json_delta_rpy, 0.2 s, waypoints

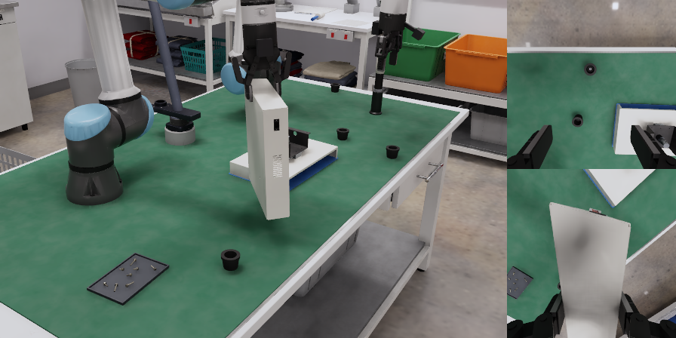R 503 -269 329, 13 -6 -99, 70 72 5, 54. L 587 271 291, 0 -1 -100, 0 -100 1, 85. Camera 1165 -1284 704, -51 75 -43, 83 56 1

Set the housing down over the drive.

{"right": {"position": {"x": 5.3, "y": 31.1, "z": 24.0}, "rotation": {"roll": 3.6, "pitch": 0.4, "yaw": -11.0}, "grip": 0.52}}
